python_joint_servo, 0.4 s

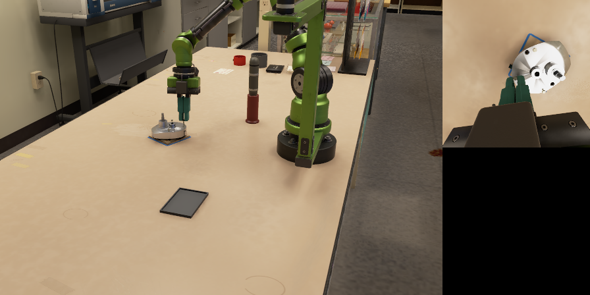R joints 39 32 44 111 -31 57 -106, 382 14 68, -4 16 -99, 97 22 0, 6. Camera -180 1260 576, 30 -86 -41, -94 -33 0
arm.servo_j([0.675, 0.557, 0.770, 1.934, -0.548, 0.993, -1.843])
arm.gripper.move(0.006)

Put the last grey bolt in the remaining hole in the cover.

arm.servo_j([0.737, 0.603, 0.804, 1.907, -0.503, 1.029, -1.930])
arm.gripper.move(0.004)
